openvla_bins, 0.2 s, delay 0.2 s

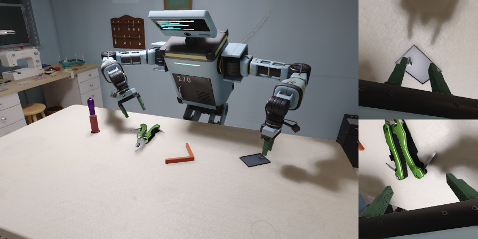R -247 -43 1311, 43 88 19, -86 34 37, 110. L 383 133 1021, -5 90 43, -64 30 -70, 44. Base. Camera 601, 0 -91 -40

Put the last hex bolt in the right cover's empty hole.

128 128 128 128 128 128 255 127 125 129 126 172 144 102 128 128 128
